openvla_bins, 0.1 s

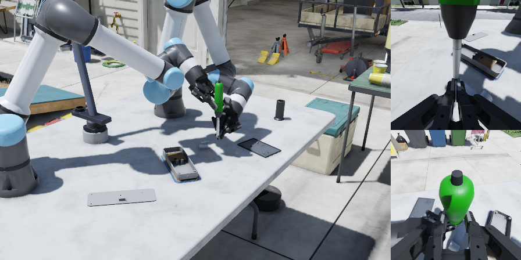R 75 -101 1612, 57 79 -25, -68 27 -68, 31. L 95 15 1675, -41 71 -58, -90 -20 39, 2. Camera 758, 2 -92 -40

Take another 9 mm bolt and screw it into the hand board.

128 128 128 128 128 128 65 128 129 128 128 128 128 50
